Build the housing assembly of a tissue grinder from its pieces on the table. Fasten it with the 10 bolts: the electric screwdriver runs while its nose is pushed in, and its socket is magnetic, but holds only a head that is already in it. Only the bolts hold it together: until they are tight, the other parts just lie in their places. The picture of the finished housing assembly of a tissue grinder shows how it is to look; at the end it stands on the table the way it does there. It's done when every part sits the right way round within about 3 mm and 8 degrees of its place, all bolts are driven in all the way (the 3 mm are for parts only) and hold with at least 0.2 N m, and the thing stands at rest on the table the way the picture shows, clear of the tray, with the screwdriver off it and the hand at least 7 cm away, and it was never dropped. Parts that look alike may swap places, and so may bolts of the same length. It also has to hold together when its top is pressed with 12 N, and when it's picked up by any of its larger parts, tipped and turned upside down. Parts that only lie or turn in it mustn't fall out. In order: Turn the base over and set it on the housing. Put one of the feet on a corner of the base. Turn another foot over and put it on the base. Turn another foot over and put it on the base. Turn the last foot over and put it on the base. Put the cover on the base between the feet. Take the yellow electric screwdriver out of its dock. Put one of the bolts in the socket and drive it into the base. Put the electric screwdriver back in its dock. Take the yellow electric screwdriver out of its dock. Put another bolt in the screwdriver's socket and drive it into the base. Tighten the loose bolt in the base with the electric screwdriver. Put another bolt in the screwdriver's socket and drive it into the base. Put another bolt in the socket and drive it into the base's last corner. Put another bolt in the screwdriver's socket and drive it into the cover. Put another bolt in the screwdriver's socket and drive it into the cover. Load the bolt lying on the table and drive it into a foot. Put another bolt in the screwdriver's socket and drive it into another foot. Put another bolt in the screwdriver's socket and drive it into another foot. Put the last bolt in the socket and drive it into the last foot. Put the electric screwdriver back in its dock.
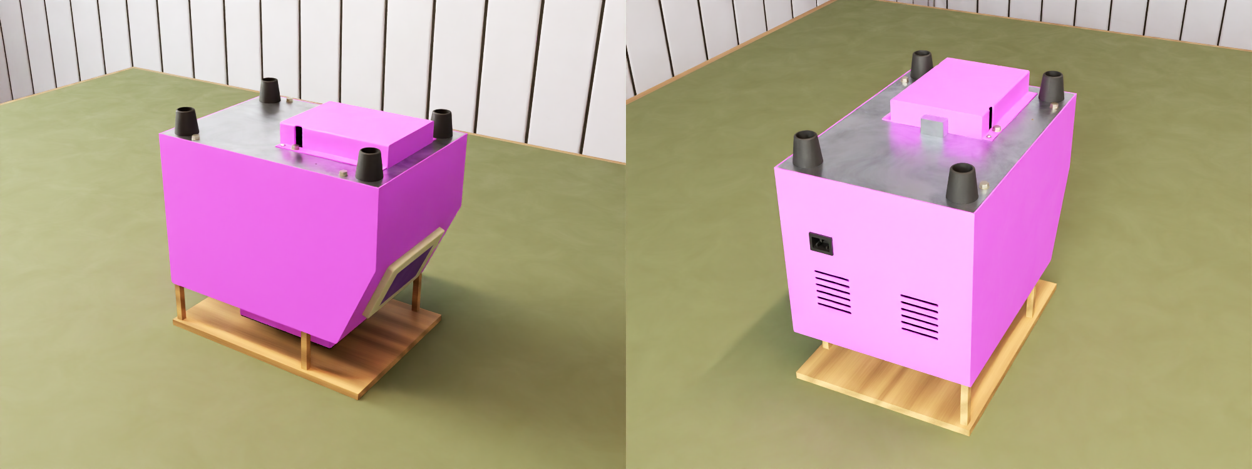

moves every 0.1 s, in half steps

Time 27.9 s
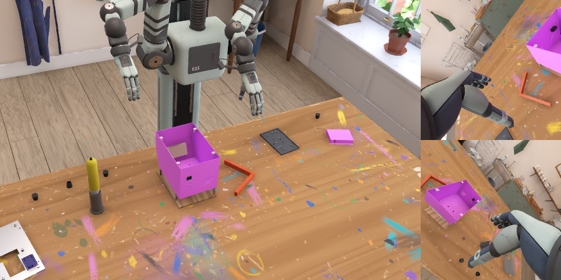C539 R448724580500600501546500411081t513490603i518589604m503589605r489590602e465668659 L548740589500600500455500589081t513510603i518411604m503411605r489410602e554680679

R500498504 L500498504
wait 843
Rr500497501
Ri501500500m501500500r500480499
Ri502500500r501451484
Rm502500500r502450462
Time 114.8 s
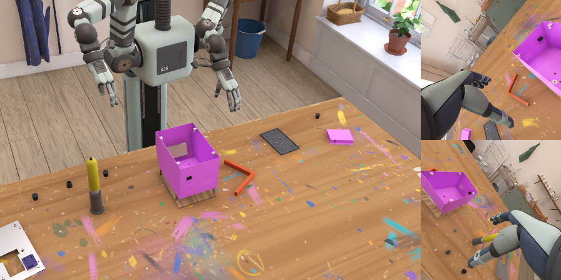C539 R428724568500600500559500419081t513489603i520589604m505589605r491534556e435668649 L526740592500600500442500581081t513510603i518411604m503411605r489410602e521680681

B481446531
B480443532
B479440534
R498500500 L498500500 B478439535
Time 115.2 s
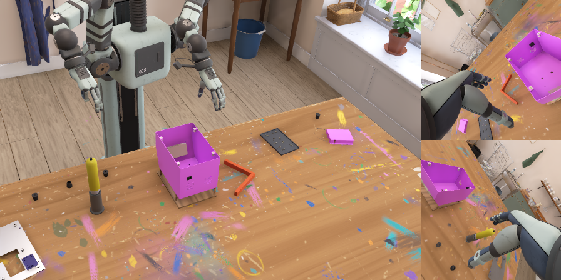C539 R419724559500600501566500424081t513489603i520589604m505589605r491534556e416668639 L513740592500600500435500576081t513510603i518411604m503411605r489410602e498680680

B477436536
B476435536
B476434537
B476432539
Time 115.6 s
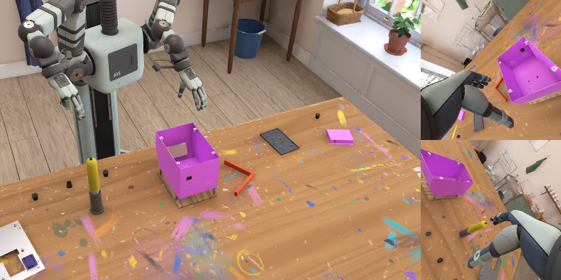C539 R405724546500600501574500433081t513489603i520589604m505589605r491534556e395669627 L495740590500600500426500567081t513510603i518411604m503411605r489410602e472680676

B476431539
B475430539
B475431539
B475431539
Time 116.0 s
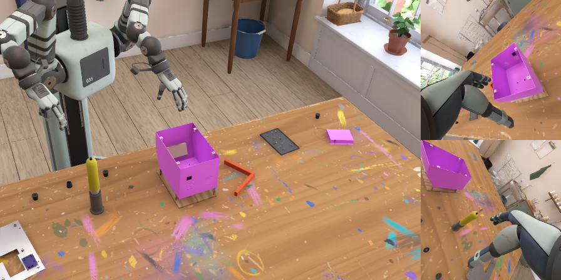C539 R393724531500600501582500443081t513489603i520589604m505589605r491534556e374669611 L478740586500600500419500558081t513510603i518411604m503411605r489410602e445680669

B476432539
B477433538
B477434537
B477435536
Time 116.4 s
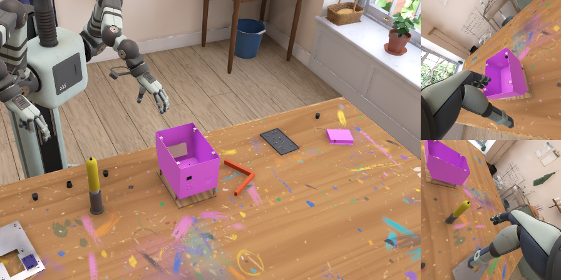C539 R384724516500600501588500452081t513489603i520589604m505589605r491534556e356669592 L462740580500600500413500548081t513510603i518411604m503411605r489410602e420680658

B477437535
B478439535
B479442533
B480445531
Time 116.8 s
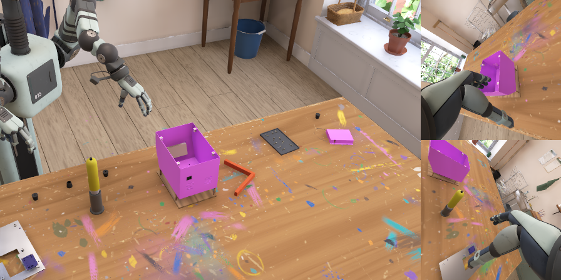C539 R378724502500600501592500461081t513489603i520589604m505589605r491534556e342669575 L448740573500600500408500539081t513510603i518411604m503411605r489410602e398680647

B481447530
B482451528
B483454526
B484458524
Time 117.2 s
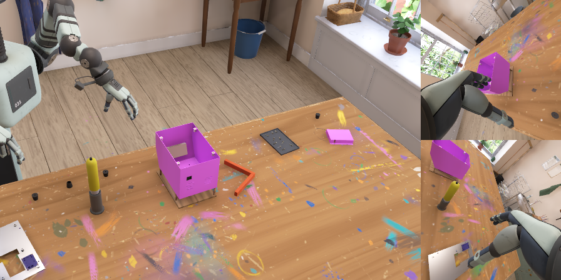C539 R373724490500600501595500469081t513489603i520589604m505589605r491534556e331669559 L438740567500600500405500531081t513510603i518411604m503411605r489410602e381680636

B485461522
B487465520
B489469518
B490474515
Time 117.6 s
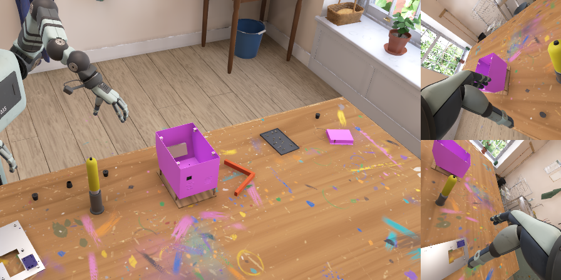C539 R371724482500600501597500474081t513489603i520589604m505589605r491534556e325669547 L431740562500600500404500526081t513510603i518411604m503411605r489410602e370680627

B492479512
B493483510
B495487507
B497492504
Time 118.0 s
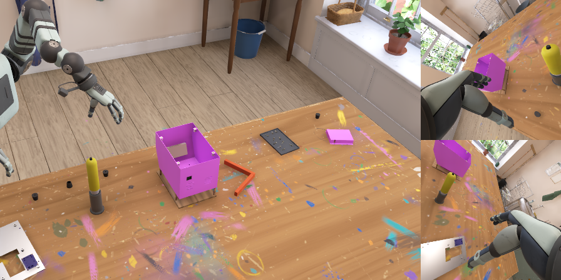C539 R370724477500600501597500478081t513489603i520589604m505589605r491534556e321669541 L428740559500600500403500523081t513510603i518411604m503411605r489410602e364680622

hold
hold
hold
hold
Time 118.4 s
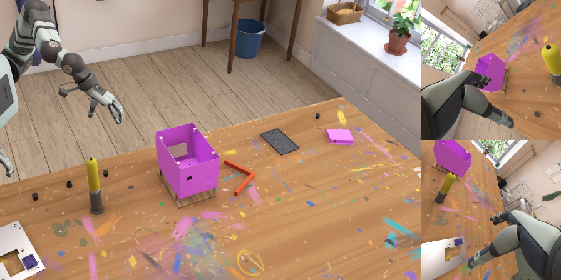C539 R370724477500600500597500478081t513489603i520589604m505589605r491534556e321669540 L428740560500600500403500523081t513510603i518411604m503411605r489410602e364680622

hold
hold
hold
hold
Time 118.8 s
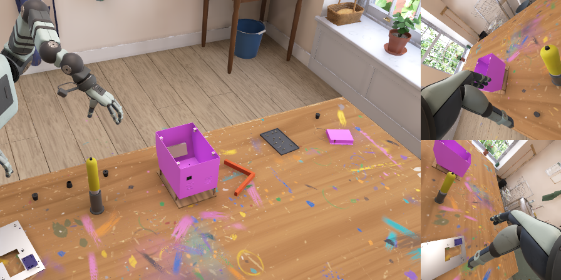C539 R370724477500600501597500478081t513489603i520589604m505589605r491534556e321668540 L428740559500600500403500523081t513510603i518411604m503411605r489410602e364680621

hold
hold
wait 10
R498500502t500502501i500495501m500498500
R500510504500496504500t500505501i500492501m500494500
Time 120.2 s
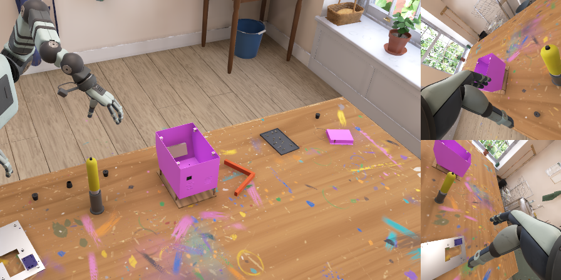C539 R370724477499600500598501478081t513491604i520586605m505588605r491534556e321669540 L428740559500600500403500523081t513510603i518411604m503411605r489410602e364680622

R505522506503490508500t500508501i500490501m500491500e529508485
R511540507503482514500t500510501i500490500m500490500
R517560508504474518500t500511500i500490500m500490500e549518467
R521576512505468524500t500511500i500489500m500490500
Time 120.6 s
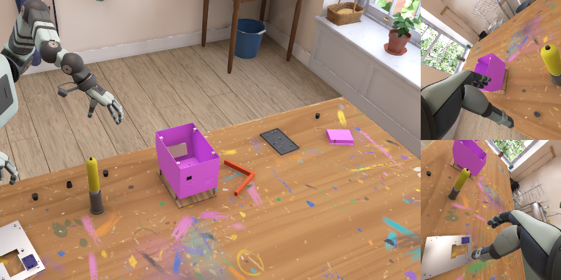C539 R373735478488599502599512493058t513503605i520572605m505576605r491534556e328671536 L428740559500600500403500523081t513510603i518411604m503411605r489410602e364680621

R524586514505466528500t500511500i500489500m500489500
R524588514503464528500t500511500i500489500m500489500
R522588514501462528500t500511500i500489500m500489500
R520588516499462528500t500510500i500494500m500489500
